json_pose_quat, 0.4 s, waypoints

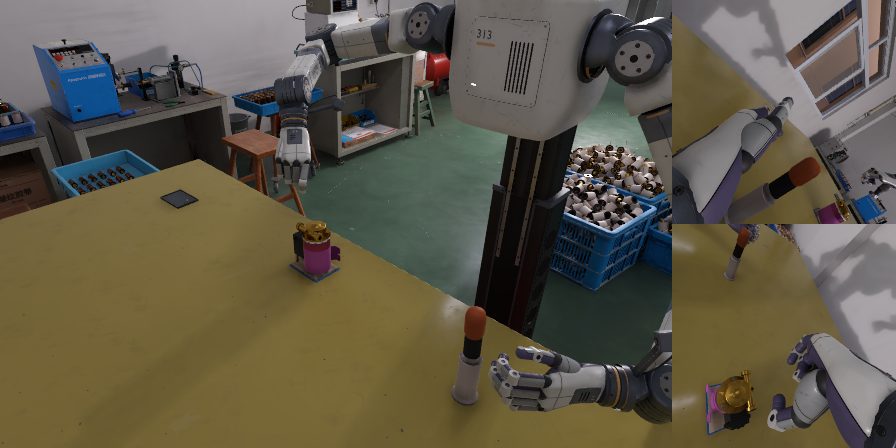R 425 -289 242, 1 -1 -100, 64 77 0, 30, tips 16 16 107, 16 78 107, 7 44 74, -10 40 66, -21 39 59. L 475 264 178, 0 -100 6, -100 0 -3, 0, tips 64 -96 80, 23 -80 105, 5 -84 111, -13 -78 106, -32 -68 91. Base. Camera 1020 485 712, -58 -64 -50, -74 68 -2
{"right": {"position": [0.425, -0.289, 0.242], "rotation": [0.004, 0.342, 0.940, -0.001], "gripper": 0.030, "thumb": [0.016, 0.016, 0.107], "index": [0.016, 0.078, 0.107], "middle": [0.007, 0.044, 0.074], "ring": [-0.010, 0.040, 0.066], "little": [-0.021, 0.039, 0.059]}, "left": {"position": [0.475, 0.264, 0.178], "rotation": [0.507, 0.478, -0.491, 0.523], "gripper": 0.000, "thumb": [0.064, -0.096, 0.080], "index": [0.023, -0.080, 0.105], "middle": [0.005, -0.084, 0.111], "ring": [-0.013, -0.078, 0.106], "little": [-0.032, -0.068, 0.091]}, "base": [0.000, 0.000, 0.000]}

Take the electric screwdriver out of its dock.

{"right": {"rotation": [0.002, 0.334, 0.942, -0.004], "gripper": 0.029, "thumb": [0.015, 0.016, 0.107]}, "left": {"position": [0.476, 0.256, 0.179], "rotation": [0.507, 0.478, -0.490, 0.524], "thumb": [0.065, -0.095, 0.080], "index": [0.023, -0.081, 0.105], "middle": [0.005, -0.084, 0.112], "ring": [-0.013, -0.079, 0.106], "little": [-0.032, -0.068, 0.090]}}
